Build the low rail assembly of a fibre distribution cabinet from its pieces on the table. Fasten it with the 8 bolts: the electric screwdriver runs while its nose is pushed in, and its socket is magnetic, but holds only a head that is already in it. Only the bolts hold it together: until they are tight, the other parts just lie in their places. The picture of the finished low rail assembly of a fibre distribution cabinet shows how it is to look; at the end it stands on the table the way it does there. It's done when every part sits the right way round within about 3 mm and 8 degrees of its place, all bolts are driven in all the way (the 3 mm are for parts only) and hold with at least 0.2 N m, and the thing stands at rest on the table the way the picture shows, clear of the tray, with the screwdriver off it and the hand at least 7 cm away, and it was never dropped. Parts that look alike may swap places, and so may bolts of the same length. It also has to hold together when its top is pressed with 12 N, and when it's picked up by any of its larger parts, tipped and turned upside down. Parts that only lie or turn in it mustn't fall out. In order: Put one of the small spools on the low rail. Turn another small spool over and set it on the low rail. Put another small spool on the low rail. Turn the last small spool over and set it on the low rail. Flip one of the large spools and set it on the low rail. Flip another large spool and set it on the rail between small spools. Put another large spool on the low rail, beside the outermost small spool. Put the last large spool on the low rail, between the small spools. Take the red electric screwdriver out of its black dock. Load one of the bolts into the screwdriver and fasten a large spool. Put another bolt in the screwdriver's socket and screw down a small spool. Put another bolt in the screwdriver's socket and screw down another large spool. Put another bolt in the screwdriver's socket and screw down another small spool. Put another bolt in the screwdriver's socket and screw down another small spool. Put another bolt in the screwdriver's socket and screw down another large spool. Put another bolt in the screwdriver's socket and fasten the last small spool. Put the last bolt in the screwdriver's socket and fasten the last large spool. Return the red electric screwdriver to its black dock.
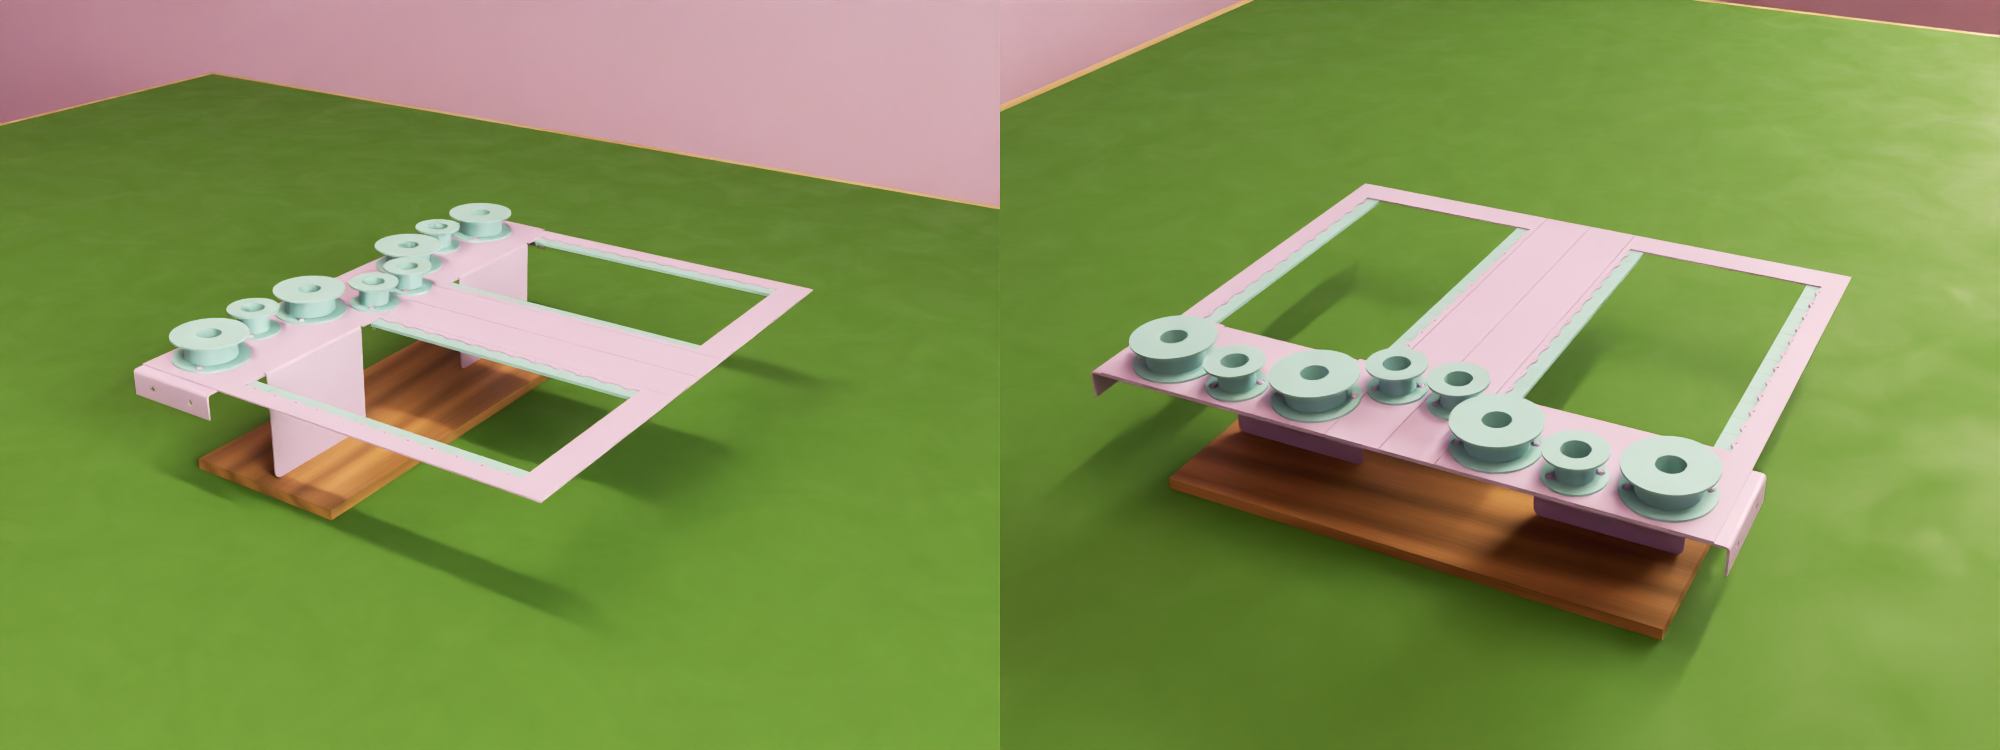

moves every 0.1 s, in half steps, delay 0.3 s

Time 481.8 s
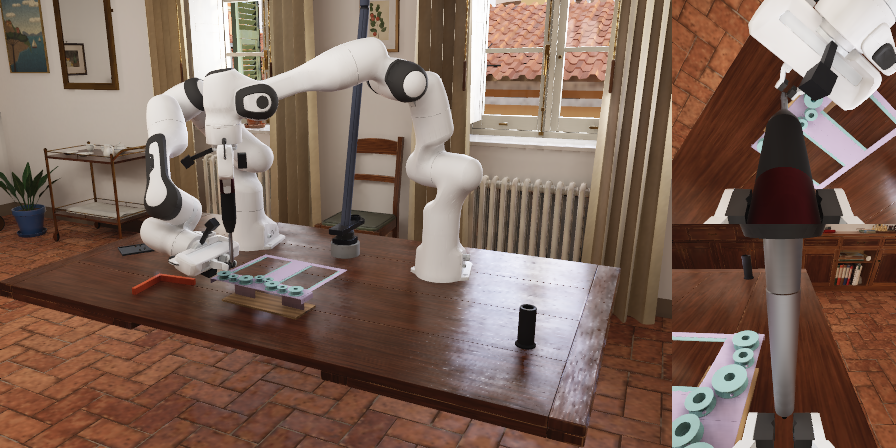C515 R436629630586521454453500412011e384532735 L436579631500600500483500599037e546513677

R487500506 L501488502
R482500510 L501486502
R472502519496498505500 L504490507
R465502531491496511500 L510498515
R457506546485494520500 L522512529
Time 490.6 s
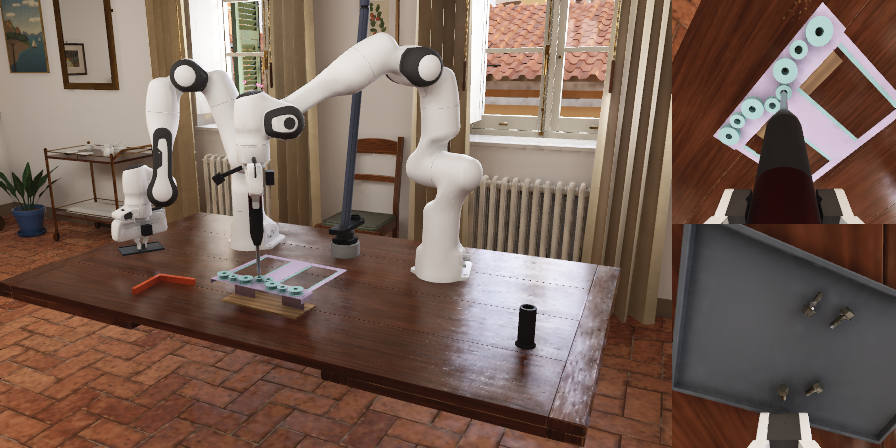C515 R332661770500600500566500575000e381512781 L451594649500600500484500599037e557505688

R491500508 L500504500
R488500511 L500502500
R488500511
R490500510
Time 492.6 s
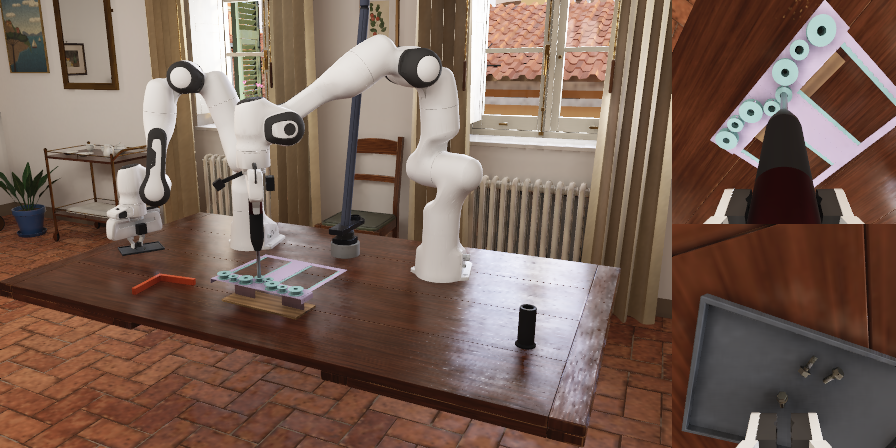C515 R325661776500600500567500574008e379513785 L451597649500600500483500599037e557505687

hold
hold
hold
Re497502531
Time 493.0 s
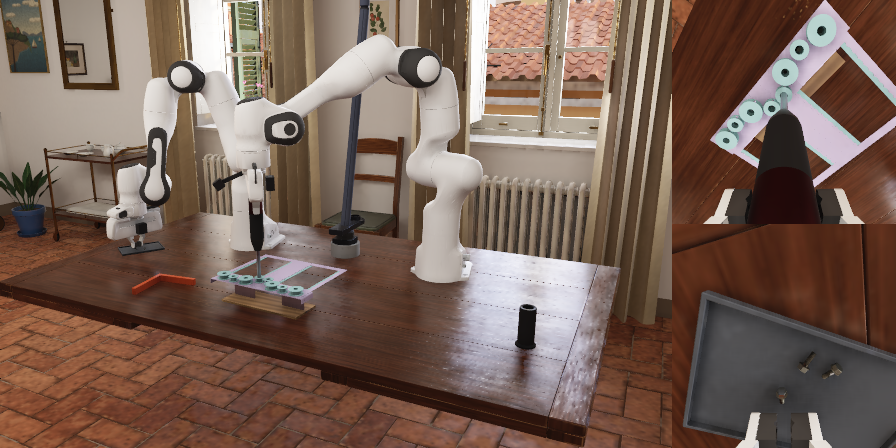C515 R326661776500600500567500574008e379513785 L451597649500600500483500599037e557505687

hold
hold
R499500498
R499500503500500500500
hold
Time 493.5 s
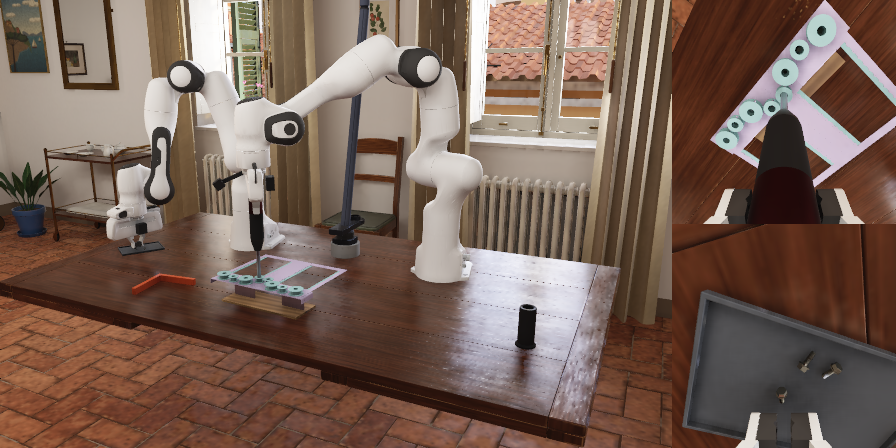C515 R326661775500600500567499574008e379513788 L451597649500600500483500599037e557505687

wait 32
R499502498
R499504498
R500506500
R500508500 L502500499
R500510500 L502502499
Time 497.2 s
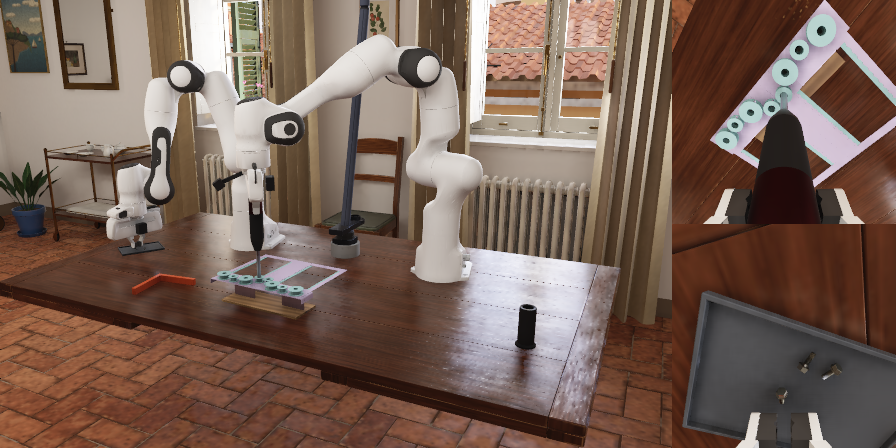C515 R326661776500600500567499574008e379514788 L451597649500600500484500599037e557505687

R500510500 L500504500
R500506500 L500504500
L500502500
R500502500
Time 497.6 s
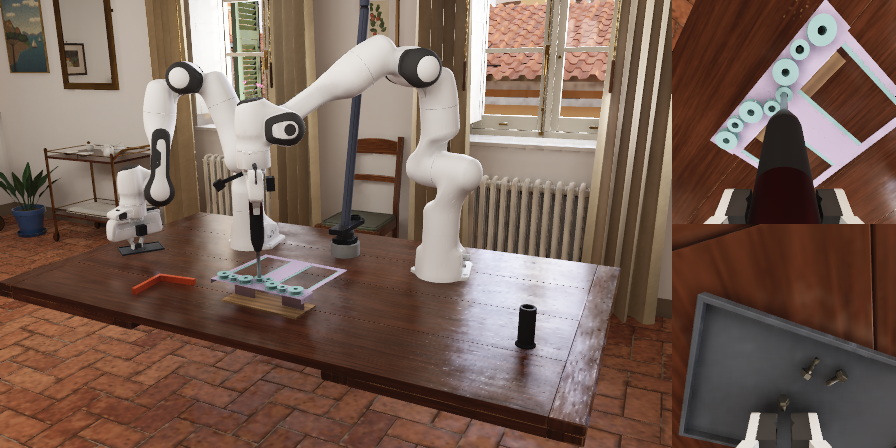C515 R325663776500600500567499574008e377515788 L451598649500600500483500599037e556505687

hold
hold
hold
L500498500
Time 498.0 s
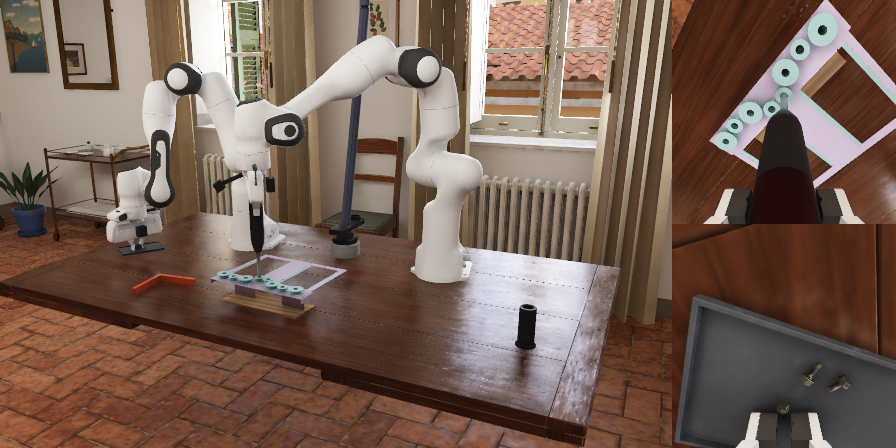C515 R326663776500600500567499574008e376515788 L451598649500600500483500599037e556505687

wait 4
Re499500513
hold
hold
L500498500
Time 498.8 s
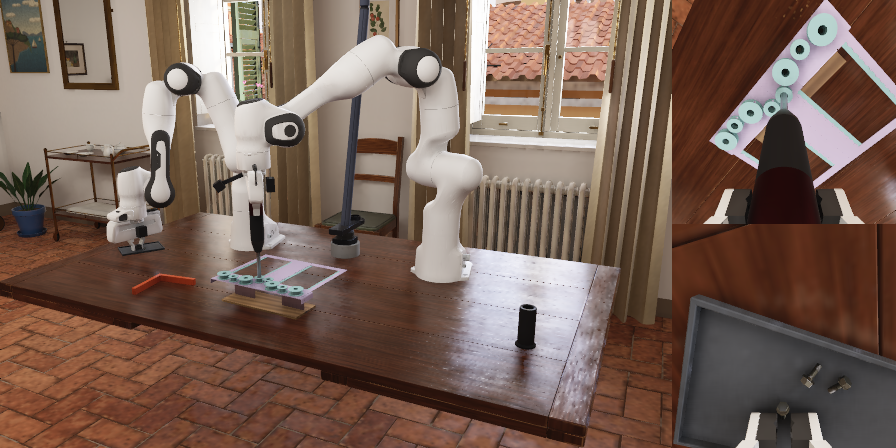C515 R326663776500600500567499574008e376515789 L451598649500600500484500599037e556505687

hold
hold
hold
hold
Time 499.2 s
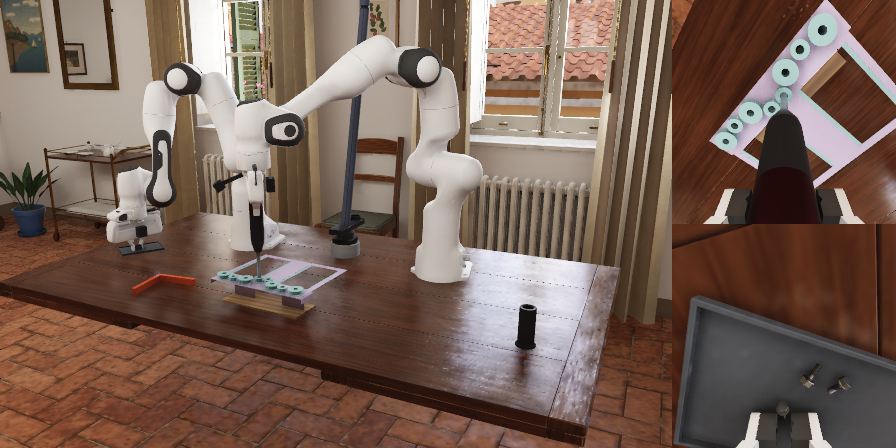C515 R326663776500600500567499574008e376515789 L451598649500600500484500599037e556505687

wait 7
R500500500500500500492
L500500500
L500502500
L500506500
L500508500
L500508500
L500508500
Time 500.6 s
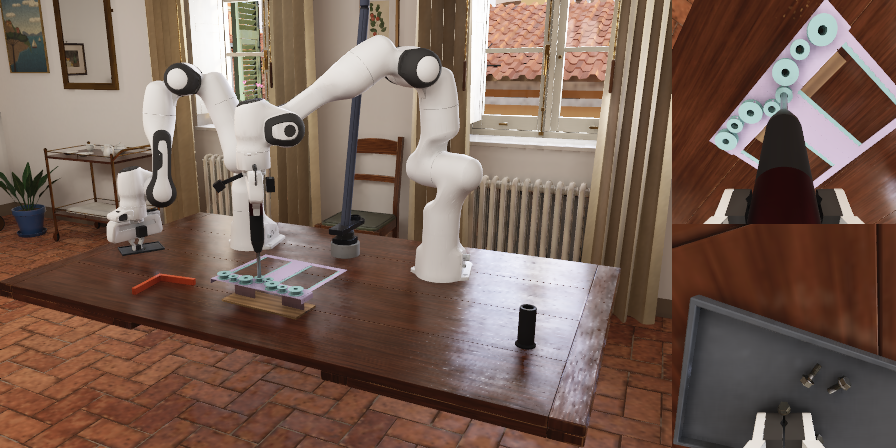C515 R326663776500600500567499574002e376515789 L451598649500600500483500599037e556505687

hold
hold
hold
hold
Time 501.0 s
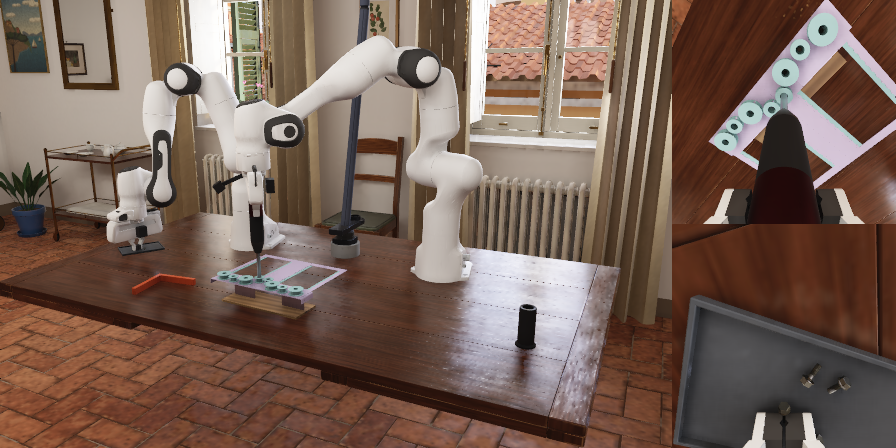C515 R326663776500600500567499574002e376515789 L451599649500600500483500599037e556505687

hold
hold
L500506500
hold
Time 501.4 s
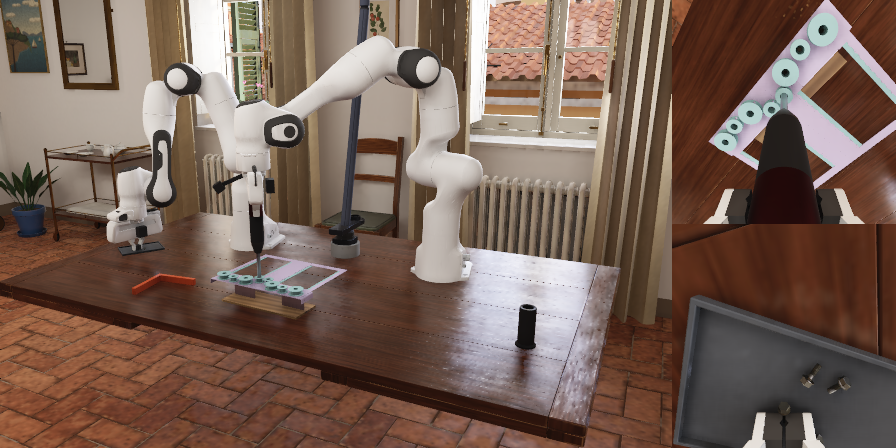C515 R326663776500600500567499574002e376515789 L451599649500600500483500599037e556505687

hold
L500506500
hold
L500508500
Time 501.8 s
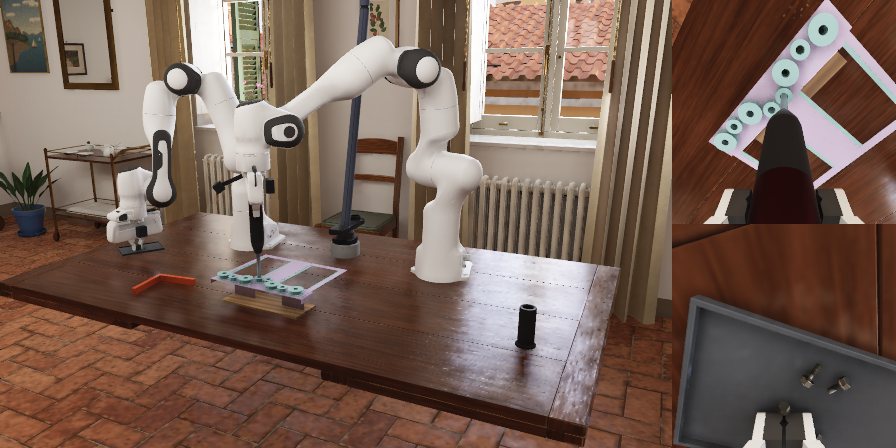C515 R326663776500600500567499574002e376515789 L451599649500600500483500599037e556506687

hold
hold
hold
hold
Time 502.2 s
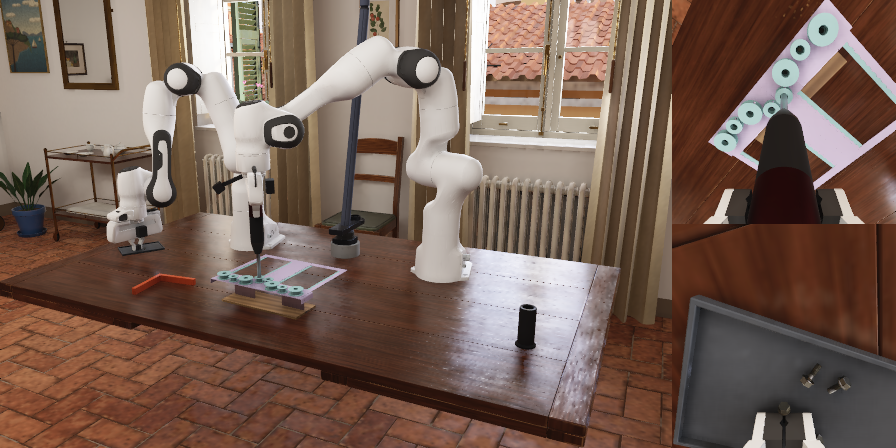C515 R326663776500600500567499574002e376515789 L451599649500600500483500599037e556506687

hold
hold
L501506502
hold
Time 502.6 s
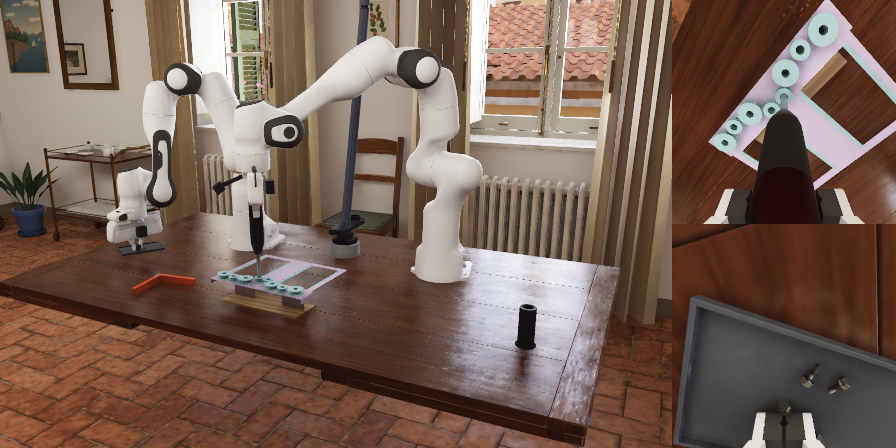C515 R326663776500600500567499574002e376515789 L451599649500600500483500599037e556506687

L500506500
hold
hold
hold
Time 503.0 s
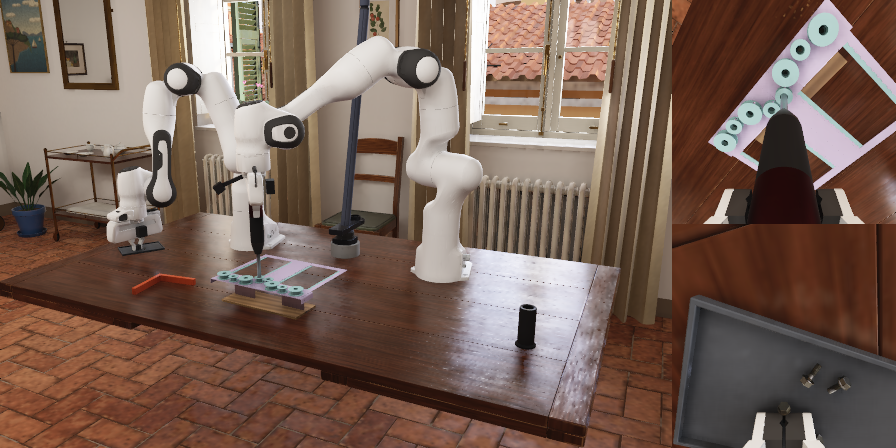C515 R326663776500600500567499574002e376515789 L451599649500600500483500599037e556506687

hold
L500506500
hold
hold
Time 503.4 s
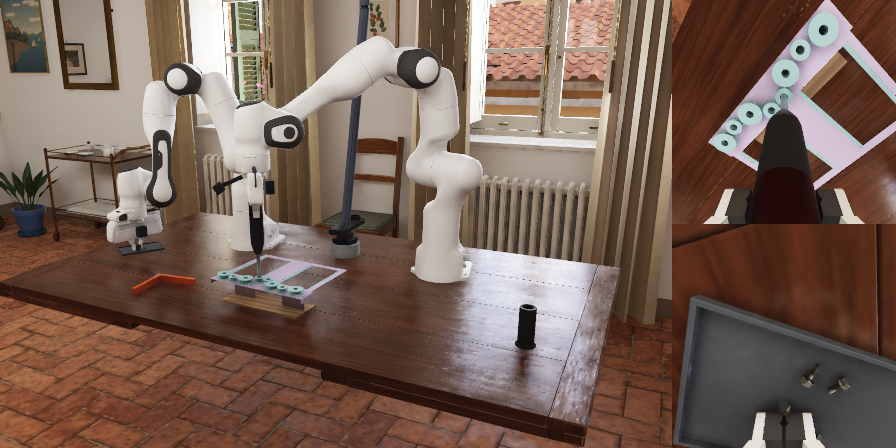C515 R326663776500600500567499574002e376515789 L451599649500600500483500599037e556506687

L501506502
hold
hold
L500506500
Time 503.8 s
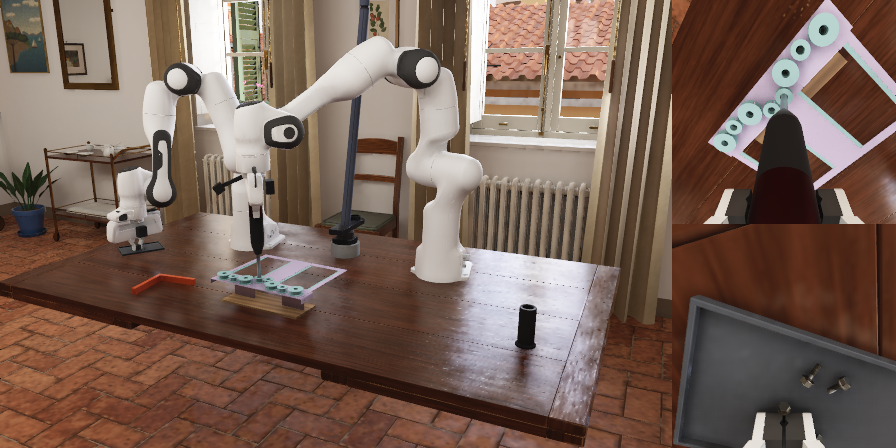C515 R326663776500600500567499574002e376515789 L451599649500600500482500598037e556506687

hold
hold
Re501502519
hold
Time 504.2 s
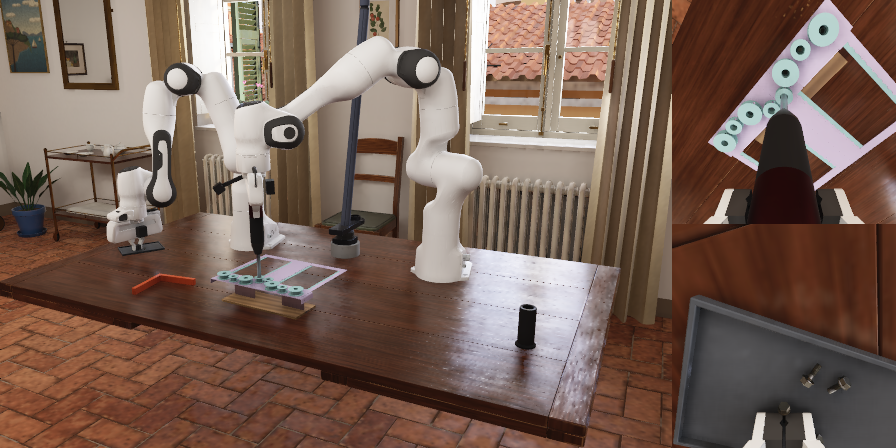C515 R326663776500600500567499574002e376515789 L451599649500600500483500599037e556506687

R500500500
hold
R500500500
hold
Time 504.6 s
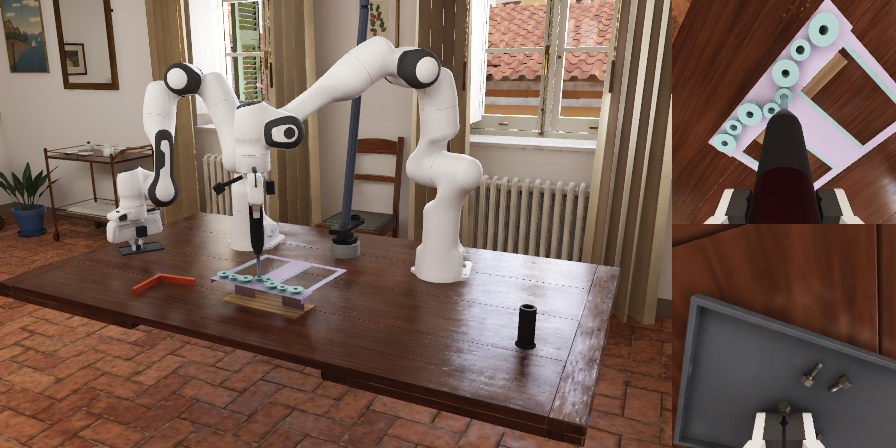C515 R326663776501600500567499574002e376516791 L451599649500600500483500599037e556506687

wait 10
R500498500
hold
R500494500
R500492500
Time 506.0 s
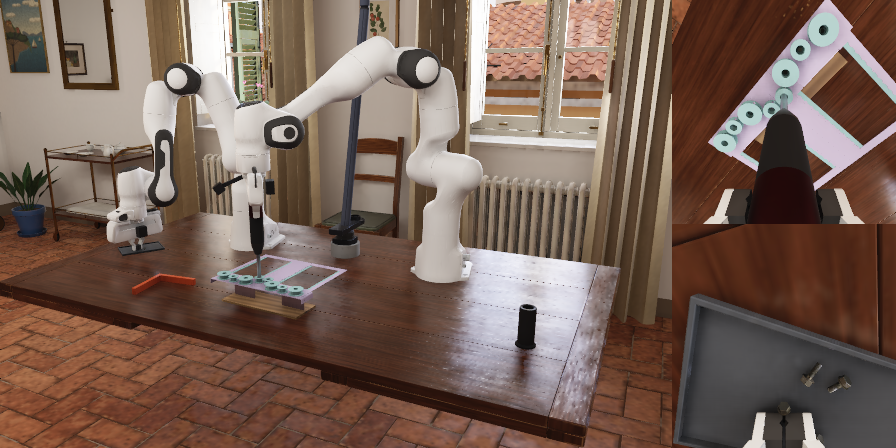C515 R326663776500600500567499574002e376515792 L451599649500600500483500599037e556506687

R502486499
R507480493501504497500
R512472482501510494500
R523468470503516493500
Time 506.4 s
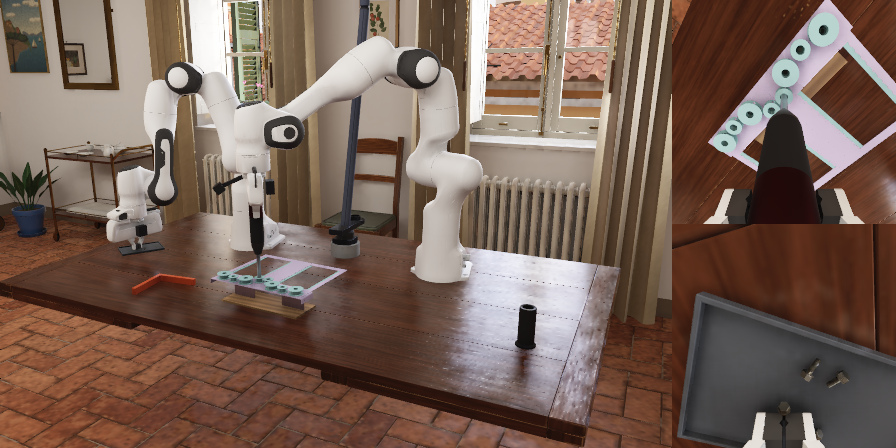C515 R326662776500600500567499574002e378514792 L451599649500600500483500599037e556506687

R534468458505520489500
R547474444505526487500
R551480436506530484500
R553484432508530483500
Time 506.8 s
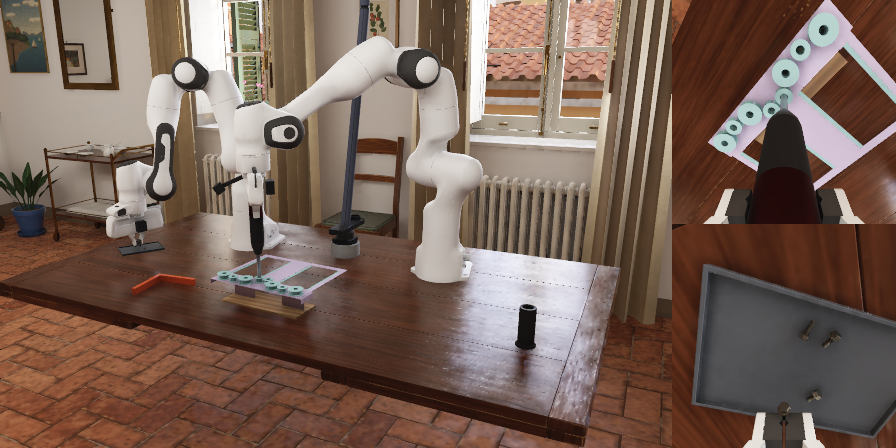C515 R329656771504600501573496568002e386509789 L451599649500600500483500599037e556506687

R552488434509530484500
R553490432509532484500
R553490432509532484500
R553490432512530485500
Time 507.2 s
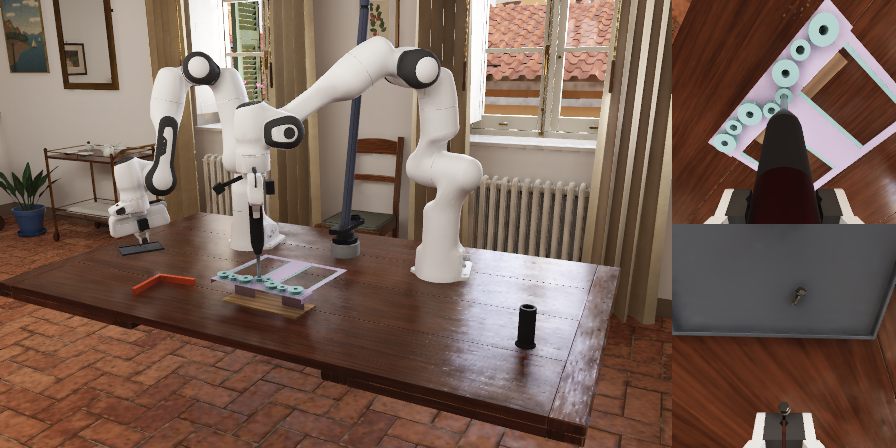C515 R342652756517598505587482546002e392506782 L451599649500600500483500599037e556506687

R553490432512530485500
R552490431512530485500
R552490434513530484500
R552490434514530485500
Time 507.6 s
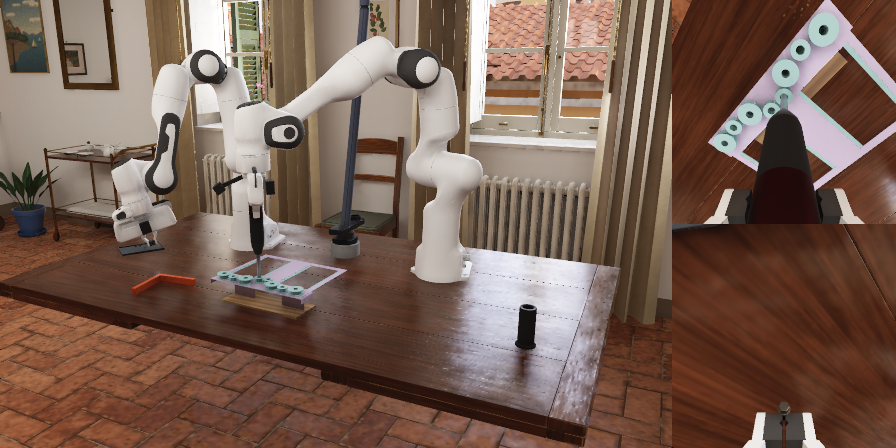C515 R352650743528596507592471526002e395505776 L451599649500600500483500599037e556506687

R553490432515528487500
R553490432517528486500
R553490432517528486500
R551490432517528486500
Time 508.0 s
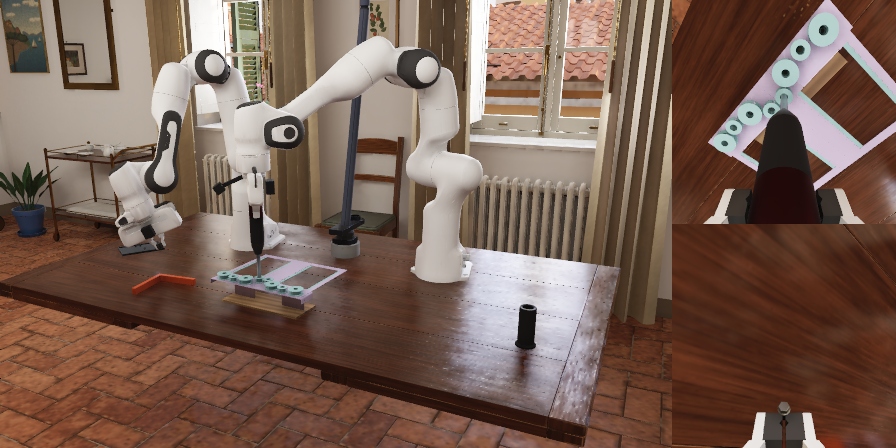C515 R363647729539591509592461500002e396506772 L451599649500600500483500599037e556506687

R552490434520528487500
R552490434520528487500
R553490432520526487500
R553490432520526487500
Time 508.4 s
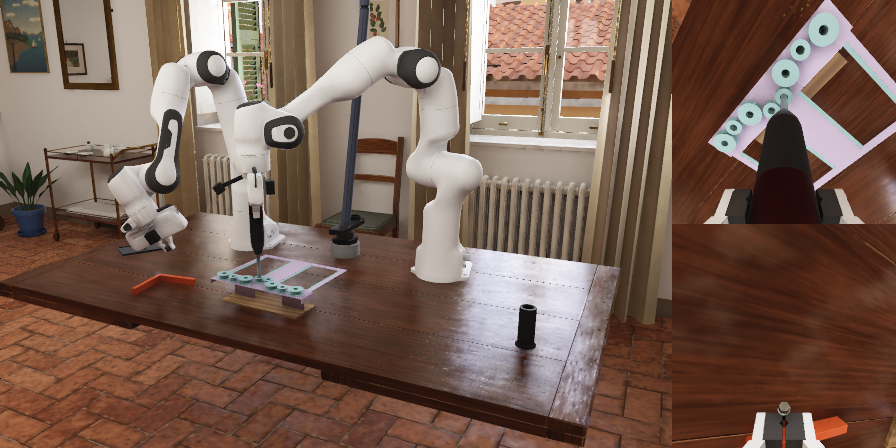C515 R376645713552585513584453471002e393508767 L451599649500600500483500599037e556506687

R553490432523526487500
R552490434523524487500
R552490434524524489500
R552490434524524489500
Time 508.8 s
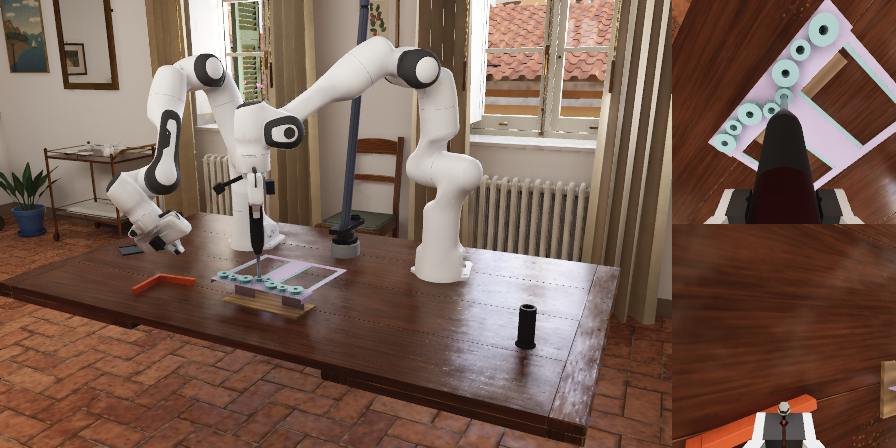C515 R386643700560578514573453451002e390511761 L451599649500600500483500599037e556506687

R552490434525522488500
R552490434525522488500
R552490434527522489500
R553490432527522489500
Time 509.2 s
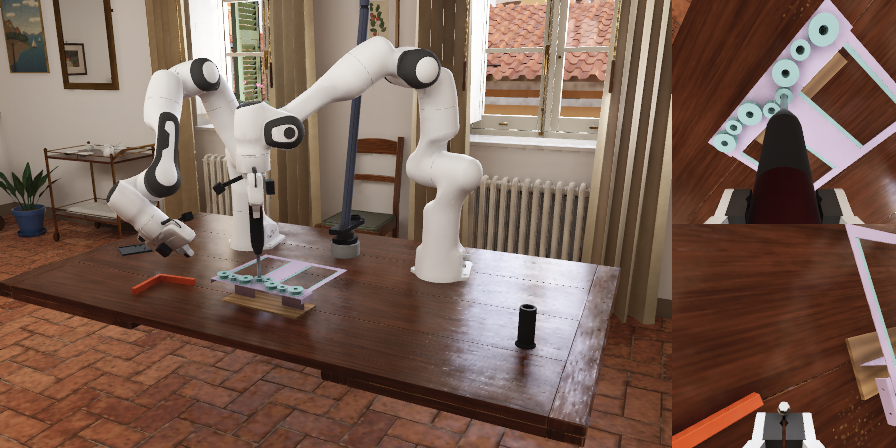C515 R399640684570569517557460428002e386517754 L451599649500600500483500599037e556506687

R553490432527520489500
R552490434528518488500
R552490434528518488500
R553490435528518488500
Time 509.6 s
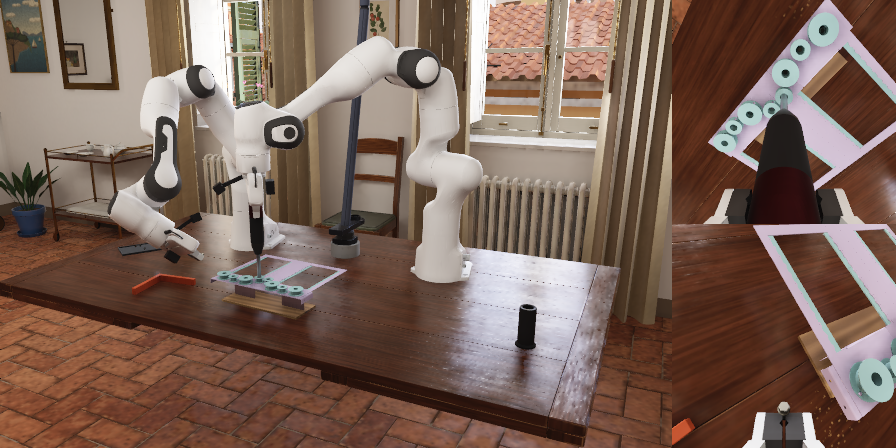C515 R410638670578560519541473413002e384523745 L451599649500600500483500599037e556506687

R552492438527516489500
R548498450523514491500
R546504464517510493500
R539510479511506495500
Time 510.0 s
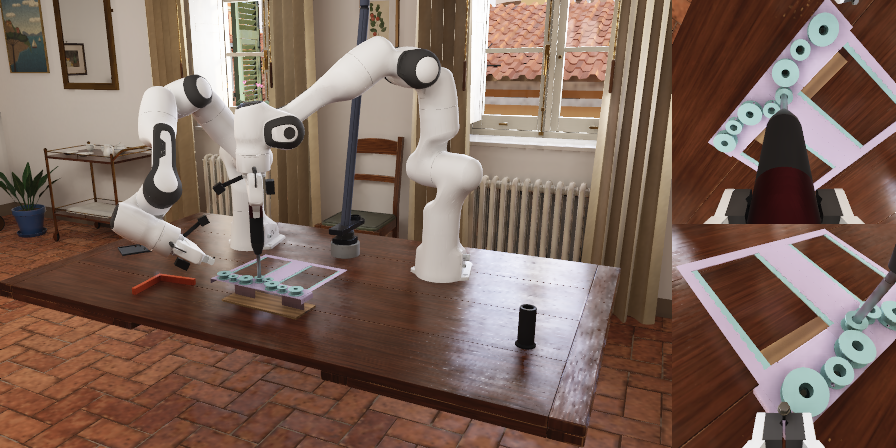C515 R420636657584550520529489405002e383532736 L451599649500600500483500599037e556506687

R533514492506504498500
R523516499
R517516503
R507516503
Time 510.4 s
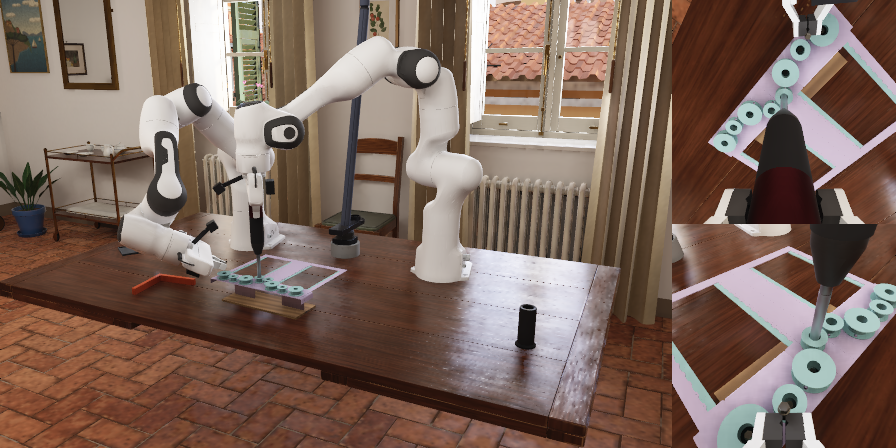C515 R429637651587544521523499403002e384536731 L451599649500600500483500599037e556506687

R503512501
R500510500
R500508500
R500506500
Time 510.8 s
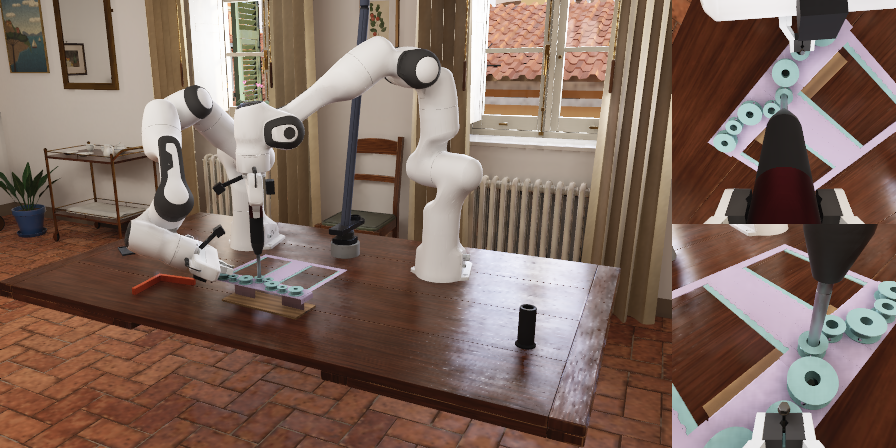C515 R432641651587544520522500403002e385538730 L451599649500600500483500599037e556506687

R500506500
hold
hold
hold
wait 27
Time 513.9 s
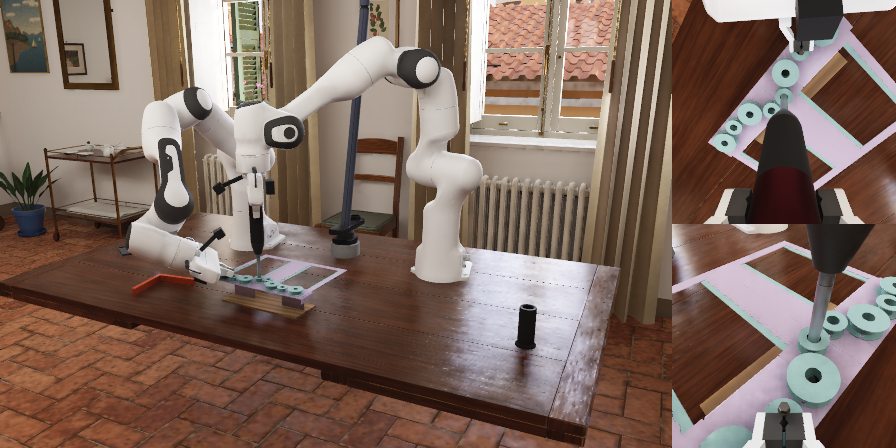C515 R432642651587544520523500403002e384538729 L451599649500600500483500599037e556506687

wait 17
L500504500
L501500502
L500492500
L500484500
L499474498
L496462498
L490460492
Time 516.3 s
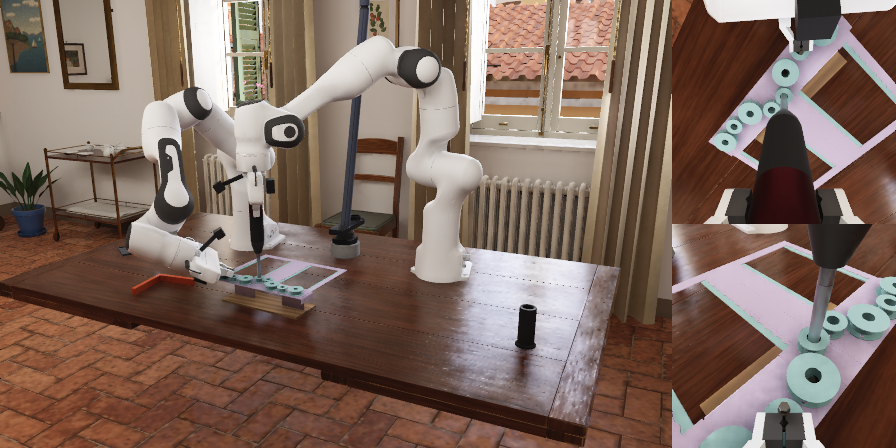C515 R432642651587544520523500403002e384538729 L451598649500600500484500599037e556505687

R500504500 L483456482
R500502500 L471448469
R498496501 L461438456
R497492499 L456434450
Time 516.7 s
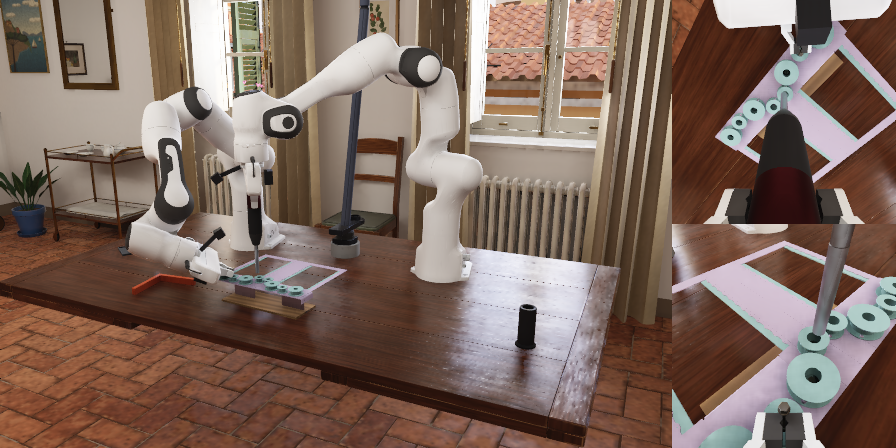C515 R432642651587544520523500403002e384538729 L449590647500600500484500599037e557505687

R494486499 L455434448
R494484499 L460446452
R492484498 L467460462
R499482496502506496500 L479476476
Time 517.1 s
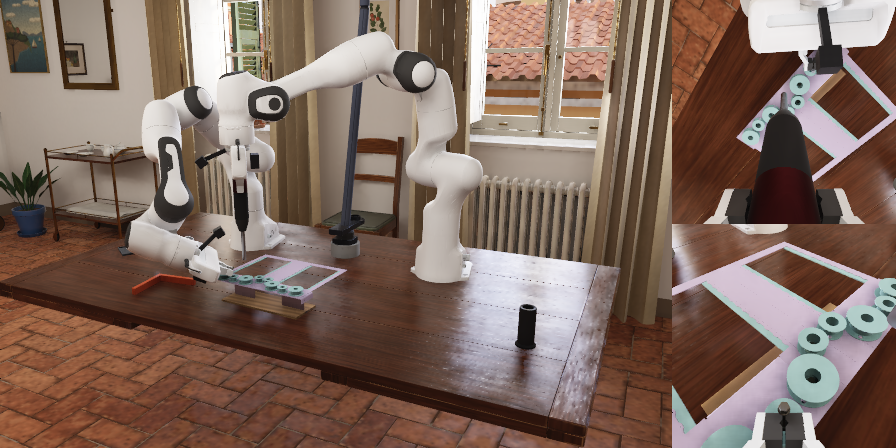C515 R432640651587544520523500403002e385537730 L440577637500600500484500599037e550509681

R509480489504514492500 L488492486
R524478482505524487500 L496502493
R536476471507536481500 L499504498
R532478459504550481500 L501500502
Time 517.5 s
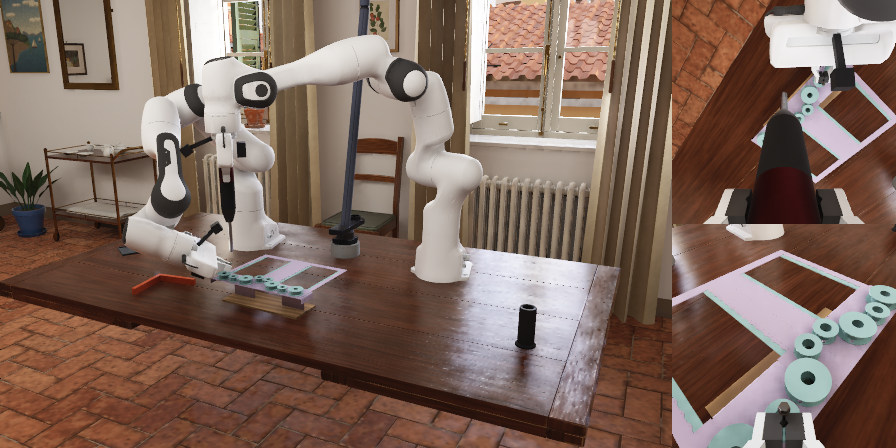C515 R432636650589542516517501402002e385535732 L435572631500600500483500599037e545513677

R525482447499558481500
R508488441496558483500 L500498500
R495494443494552487500
R489496455493542493500
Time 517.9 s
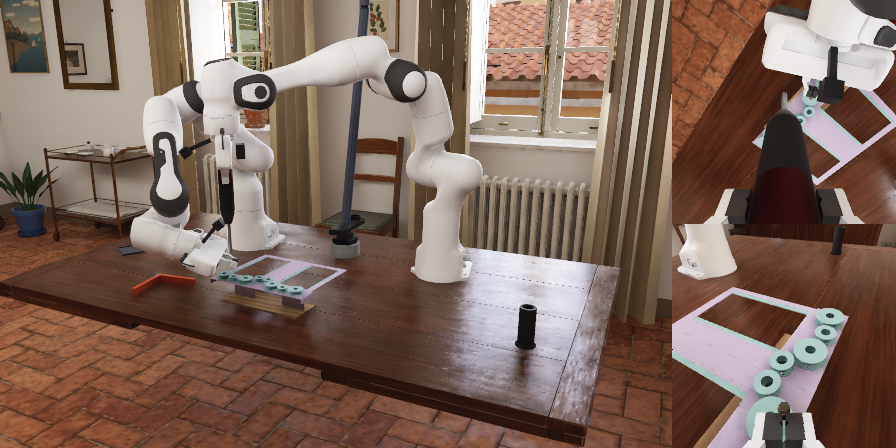C515 R438632641595529486485503401002e383534734 L435573631500600500483500599037e545513677

R489496469493530497500
R490498482496518498500
hold
hold
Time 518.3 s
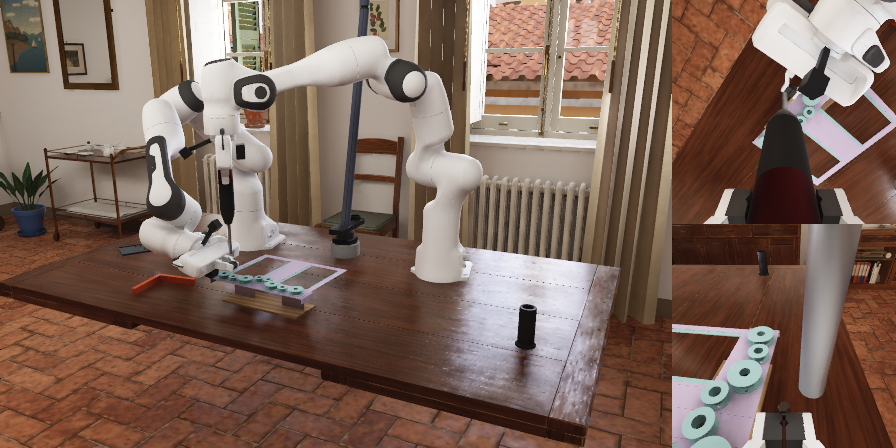C515 R437630631587522456455500411002e380535735 L435573631500600500483500599037e545513677

hold
R500500500
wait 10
L500498500
L502502499
L504508499
L507510500
L506512501
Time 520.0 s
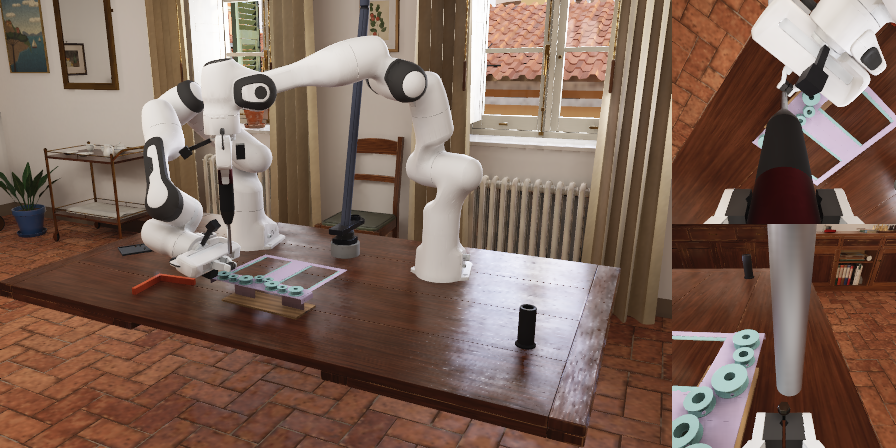C515 R436630630586521454453500412002e380536735 L435573631500600500483500599037e545513677

L503512501
L502510499
L502506499
R500498500 L500502500
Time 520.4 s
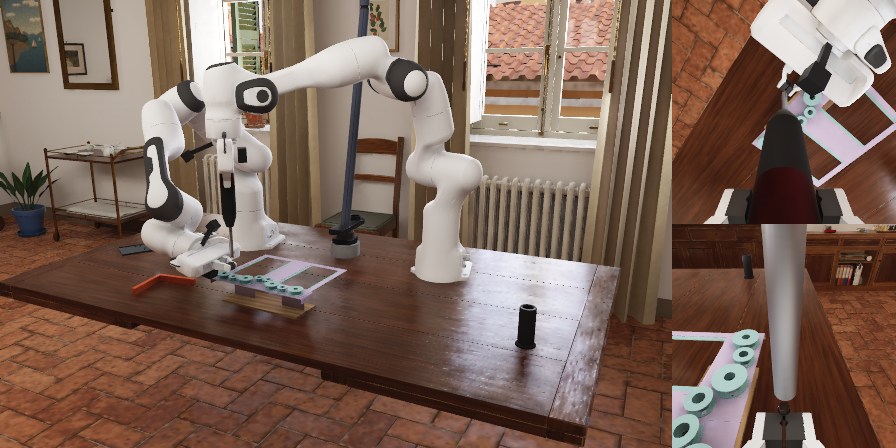C515 R436630630586521454453500412002e380536735 L436576631500600500483500599037e546513678

hold
hold
hold
hold
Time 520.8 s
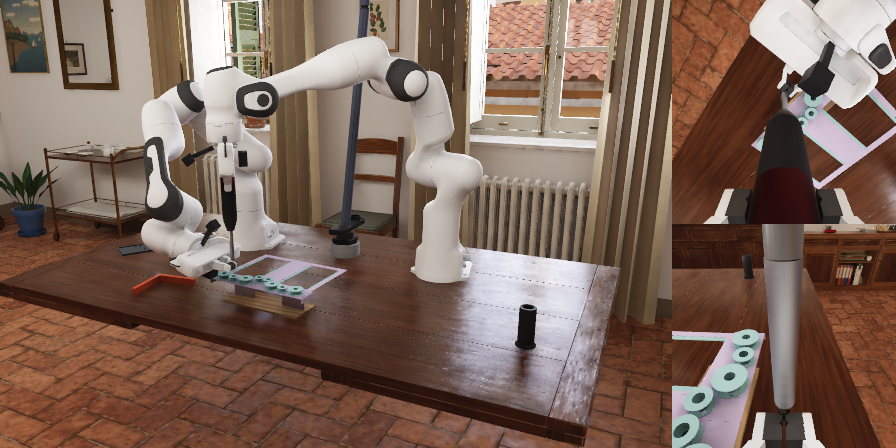C515 R437630630586521454453500412002e380535735 L436577631500600500483500599037e546513677

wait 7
L500500500
L500502500
L500504500
L500504500
L500502500500510500500
L500500500500524500500
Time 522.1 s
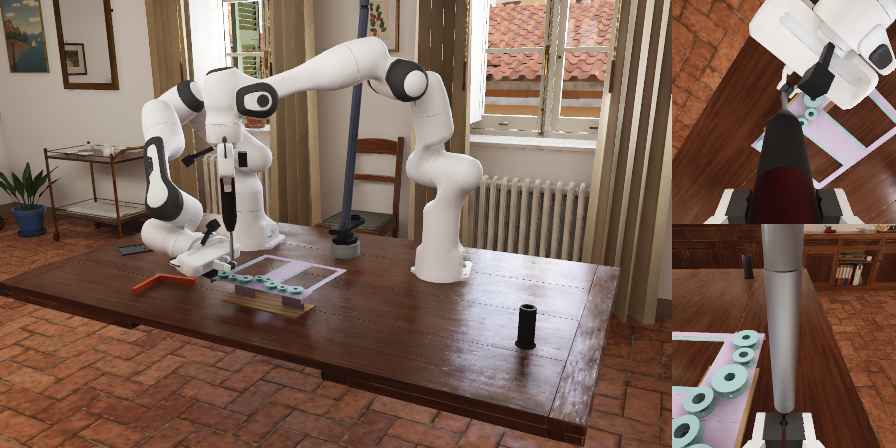C515 R437630630586521454453500412002e380535735 L436578631500600500483500599037e546513677

L500500500500534500500
L500498500500538500500
L500498500500538500500
L500498500500538500500
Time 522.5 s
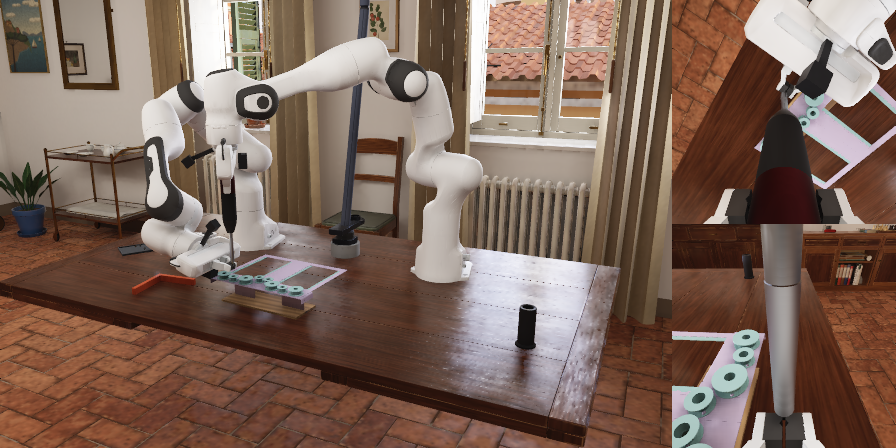C515 R436630630586521454453500412002e380535735 L436579631500600500495500600037e546513677

L500498500501538502500
L500498500501538502500
L500498500498538501500
L498500501498538501500
